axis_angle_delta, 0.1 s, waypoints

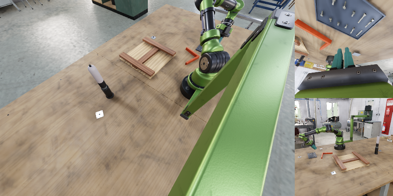R 48 -360 77, -8 58 -81, -80 -52 -29, 10. Camera 19 449 527, 29 -37 -88, -79 -61 0

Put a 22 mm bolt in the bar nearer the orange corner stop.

position: 0.1 -1.0 0.0; rotation: 0.11 0.58 -0.81 9.9
